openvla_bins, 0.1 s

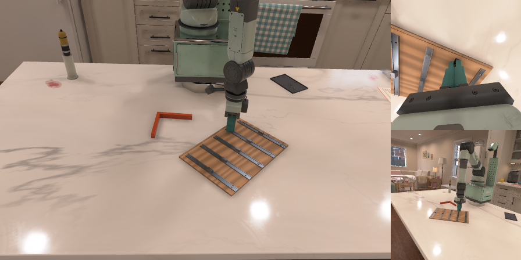R 124 -10 1019, -4 78 62, 18 -60 78, 4. Camera 649, 4 -78 -62

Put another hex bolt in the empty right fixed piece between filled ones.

128 128 129 126 159 153 0
